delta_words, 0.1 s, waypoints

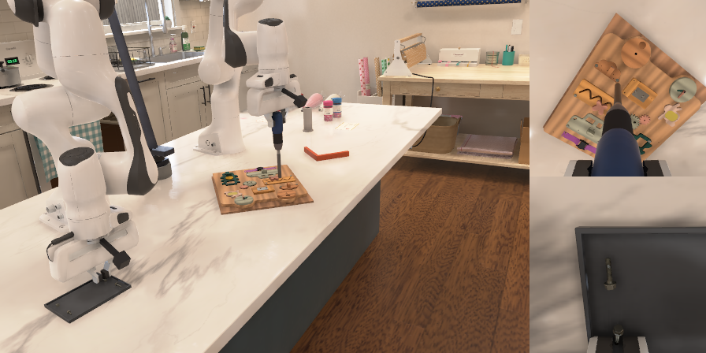R -397 550 907, 0 100 0, -62 0 -79, 7. L 16 335 1361, 1 100 -1, -68 0 -73, 35. Camera 567, -2 35 94, 100 6 0

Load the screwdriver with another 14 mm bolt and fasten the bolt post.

R right 1 up 1 open 1 L up 11 tipaway 0 close 10
